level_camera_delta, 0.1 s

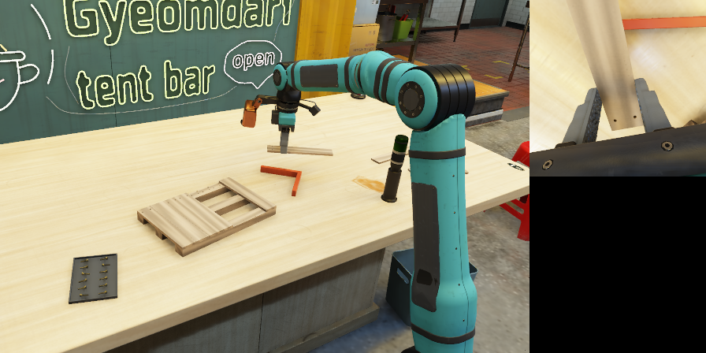R 101 626 1378, 0 100 1, 0 1 -100, 38. Base. Camera 725, 3 47 88, 100 -7 0

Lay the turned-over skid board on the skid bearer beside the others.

R449500453500520501485 B500500500
